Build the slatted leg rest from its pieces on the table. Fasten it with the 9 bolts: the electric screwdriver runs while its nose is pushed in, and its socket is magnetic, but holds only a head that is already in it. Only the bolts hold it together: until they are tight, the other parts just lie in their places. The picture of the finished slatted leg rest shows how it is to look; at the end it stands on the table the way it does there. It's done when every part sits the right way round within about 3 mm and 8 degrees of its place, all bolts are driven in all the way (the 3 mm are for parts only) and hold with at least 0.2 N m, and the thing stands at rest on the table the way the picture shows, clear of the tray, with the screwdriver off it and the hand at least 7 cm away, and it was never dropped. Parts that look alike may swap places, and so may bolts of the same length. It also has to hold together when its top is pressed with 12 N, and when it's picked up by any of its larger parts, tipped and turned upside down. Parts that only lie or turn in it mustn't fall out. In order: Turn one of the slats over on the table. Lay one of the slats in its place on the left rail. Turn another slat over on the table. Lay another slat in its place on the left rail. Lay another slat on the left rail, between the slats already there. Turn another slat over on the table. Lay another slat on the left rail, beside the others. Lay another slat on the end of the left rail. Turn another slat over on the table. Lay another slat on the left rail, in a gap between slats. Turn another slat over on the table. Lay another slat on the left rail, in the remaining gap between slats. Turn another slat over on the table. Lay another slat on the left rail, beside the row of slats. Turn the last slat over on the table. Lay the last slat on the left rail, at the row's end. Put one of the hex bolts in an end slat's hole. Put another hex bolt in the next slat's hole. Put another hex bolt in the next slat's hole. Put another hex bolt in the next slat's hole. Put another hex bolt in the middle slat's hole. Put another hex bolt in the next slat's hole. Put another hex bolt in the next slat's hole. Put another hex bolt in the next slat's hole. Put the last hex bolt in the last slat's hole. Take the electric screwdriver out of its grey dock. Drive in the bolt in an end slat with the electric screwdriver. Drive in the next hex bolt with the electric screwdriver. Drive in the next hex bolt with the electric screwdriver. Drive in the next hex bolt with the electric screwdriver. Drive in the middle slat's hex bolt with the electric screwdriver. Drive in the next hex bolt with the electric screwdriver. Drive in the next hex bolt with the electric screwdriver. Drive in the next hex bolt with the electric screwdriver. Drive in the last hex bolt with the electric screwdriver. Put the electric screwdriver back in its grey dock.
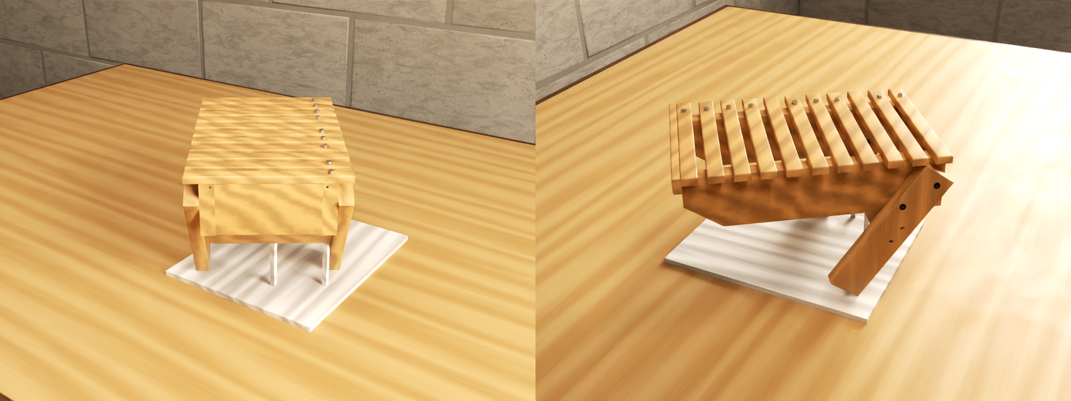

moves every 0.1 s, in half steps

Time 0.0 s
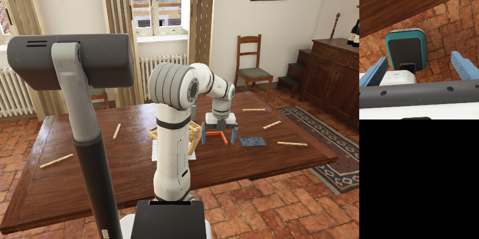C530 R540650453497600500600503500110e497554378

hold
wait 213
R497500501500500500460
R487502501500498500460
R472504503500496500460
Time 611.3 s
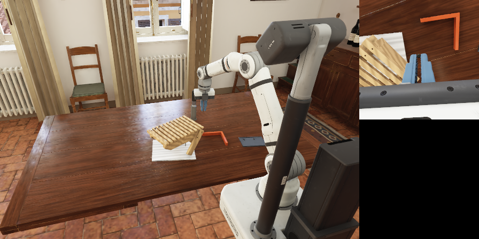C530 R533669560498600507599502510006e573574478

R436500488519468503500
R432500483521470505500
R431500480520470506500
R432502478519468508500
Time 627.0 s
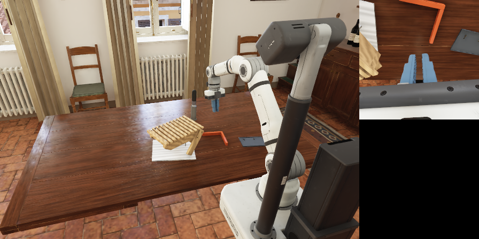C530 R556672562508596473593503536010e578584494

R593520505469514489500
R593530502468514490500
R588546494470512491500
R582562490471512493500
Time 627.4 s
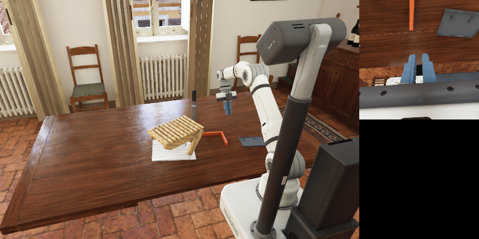C530 R576679562510586451596503526010e585595505

R574574487474512492500
R567582490476510493500
R563582492477510494500
R561578493476510496500
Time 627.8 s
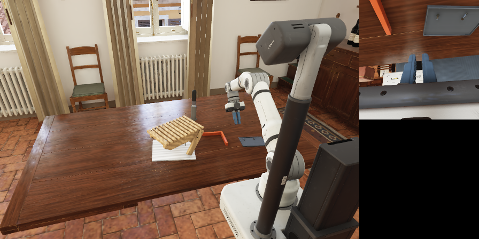C530 R590695560509575435598503517010e592609515

R556576492478510497500
R545572494482508498500
R532562495488506497500
R521550497492502497500
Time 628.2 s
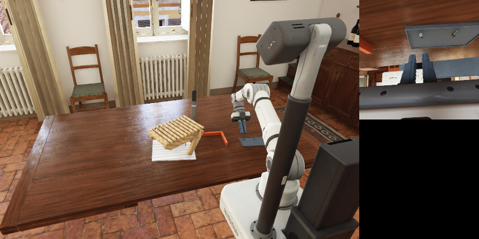C530 R600710559506565425599503511010e598626522

R510536500
R501522498
R498508499
hold
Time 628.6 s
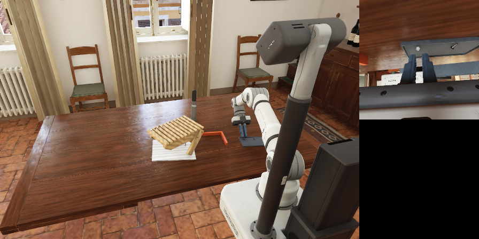C530 R601716558507564424599502511010e598630523

R500500500
hold
hold
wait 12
R500504500500492500500
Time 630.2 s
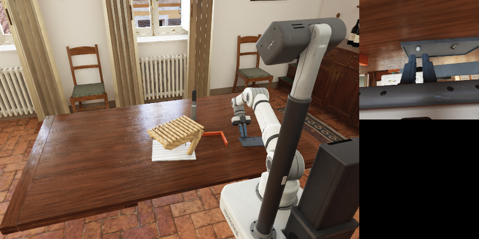C530 R601716558507564424599502511010e598630523

R500508500500484500500
R499510502
R500498500500504500500
hold
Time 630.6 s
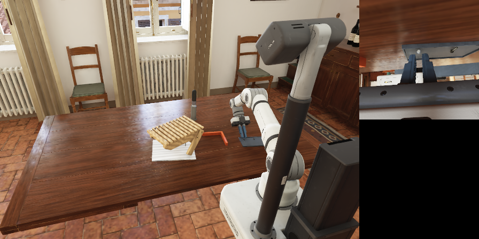C530 R601717558510564424599502515010e597631523

hold
hold
hold
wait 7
R500502500
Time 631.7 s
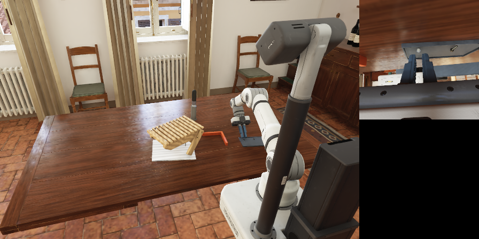C530 R601717558510564424599502515010e597631523

R500504500
R500504500
R500504500
R501504498
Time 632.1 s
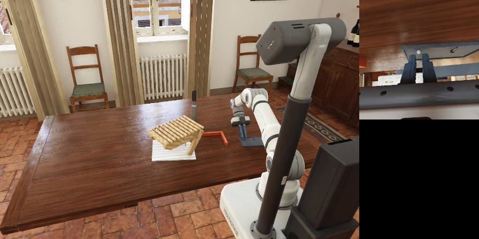C530 R601717558510564424599502515010e597631523

R501504498
R501504498
R500504500
R500504500
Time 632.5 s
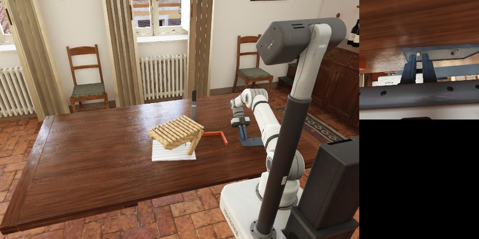C530 R601719558510564424599502515010e597632523

R500504500
R500504500
hold
hold
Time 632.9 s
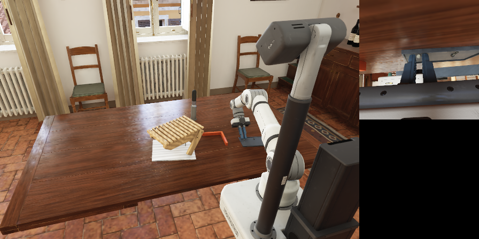C530 R601719558510564424599502515010e597633524

hold
hold
hold
hold
hold
hold
hold
hold
hold
hold
hold
hold
hold
hold
hold
hold
R500500500500500500490
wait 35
R500496500
